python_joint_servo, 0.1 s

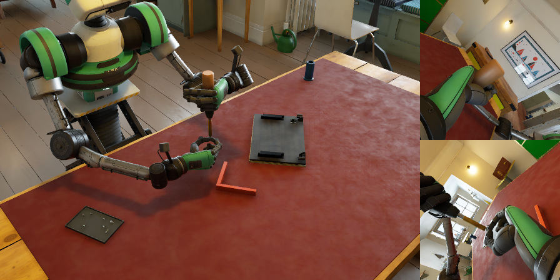R joints 46 9 -36 64 122 -56 3, 546 106 917, -49 86 12, 87 50 -1, 0, tips 18 38 106, 19 51 108, 7 44 70, -10 41 62, -22 40 56. L joints 45 17 -8 93 102 -77 38, 515 37 1092, -51 -86 0, -86 51 1, 0, tips 14 -46 121, 23 -44 124, 5 -46 123, -9 -34 66, -21 -35 66. Torso joints 206. Base. Camera 1409 -653 1720, -62 54 -58, 66 75 0
right.servo_j([0.807, 0.149, -0.620, 1.113, 2.123, -0.979, 0.047])
right.gripper.move(0.000)
right.move_thumb(0.018, 0.038, 0.106)
right.move_index(0.019, 0.051, 0.108)
right.move_middle(0.007, 0.044, 0.070)
right.move_ring(-0.010, 0.041, 0.062)
right.move_little(-0.022, 0.040, 0.056)
left.servo_j([0.793, 0.289, -0.144, 1.630, 1.781, -1.336, 0.664])
left.gripper.move(0.000)
left.move_thumb(0.014, -0.046, 0.121)
left.move_index(0.023, -0.044, 0.124)
left.move_middle(0.005, -0.046, 0.123)
left.move_ring(-0.009, -0.034, 0.066)
left.move_little(-0.021, -0.035, 0.066)
torso.move(0.206)
base.move(0.000, 0.000, 0.000)

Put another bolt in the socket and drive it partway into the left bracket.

right.servo_j([0.804, 0.152, -0.620, 1.121, 2.122, -0.977, 0.051])
right.move_thumb(0.018, 0.040, 0.105)
right.move_index(0.019, 0.050, 0.107)
right.move_little(-0.021, 0.040, 0.057)
left.servo_j([0.796, 0.292, -0.146, 1.633, 1.778, -1.338, 0.666])
left.move_thumb(0.016, -0.065, 0.112)
left.move_index(0.017, -0.029, 0.115)
left.move_middle(0.005, -0.035, 0.116)
left.move_ring(-0.009, -0.037, 0.061)
left.move_little(-0.021, -0.039, 0.059)
